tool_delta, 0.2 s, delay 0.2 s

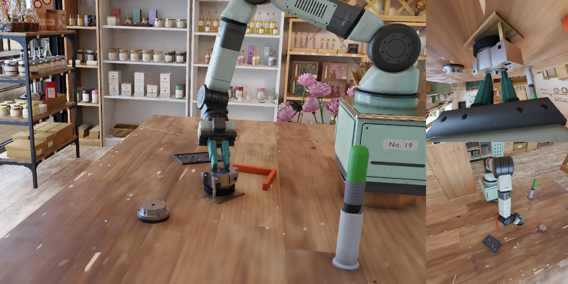R 31 345 1089, 11 59 -80, 99 3 15, 20. Camera 430, 1 26 97, 100 -3 0

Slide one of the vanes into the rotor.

R499516478502511502505
